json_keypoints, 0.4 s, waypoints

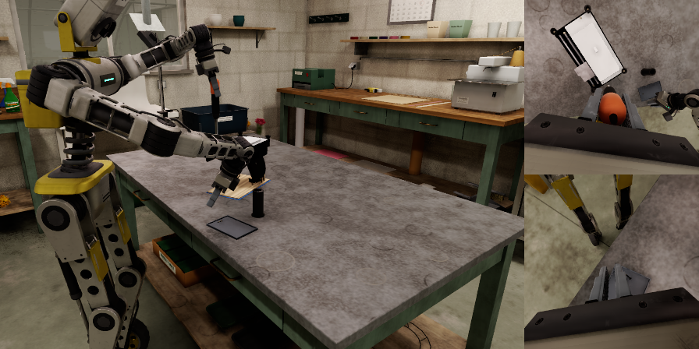R 413 -40 851, -49 7 -87, 14 99 1, 12. L 412 232 1168, 25 7 -97, 27 -96 0, 34. Base. Camera 567 -1196 1336, 1 95 -32, 100 -1 0
{"right": {"points": [471.3, -49.3, 955.3, 410.4, -56.5, 850.9, 414.9, -24.3, 851.1]}, "left": {"points": [382.2, 223.6, 1284.1, 419.1, 206.0, 1168.1, 404.5, 258.0, 1168.1]}, "base": [0.0, 0.0, 0.000]}

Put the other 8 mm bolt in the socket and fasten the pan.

{"right": {"points": [456.6, -28.9, 963.4, 422.6, -57.5, 850.5, 411.5, -23.7, 850.8]}, "left": {"points": [382.7, 245.0, 1275.5, 418.9, 233.8, 1159.5, 404.6, 275.6, 1159.4]}}
